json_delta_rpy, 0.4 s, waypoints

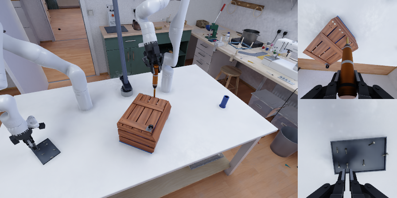R 348 -612 51, 0 0 -100, 90 44 0, 8. L 298 114 367, 49 6 -87, -13 99 0, 31. Camera 1016 -216 807, -71 29 -64, 36 93 3

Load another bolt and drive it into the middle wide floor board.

{"right": {"position": {"x": -1.9, "y": -1.0, "z": -1.1}, "rotation": {"roll": -0.2, "pitch": -0.2, "yaw": 0.0}, "grip": 0.11}, "left": {"position": {"x": -0.1, "y": 0.4, "z": -6.0}, "rotation": {"roll": 0.2, "pitch": 1.0, "yaw": 0.3}, "grip": 0.01}}
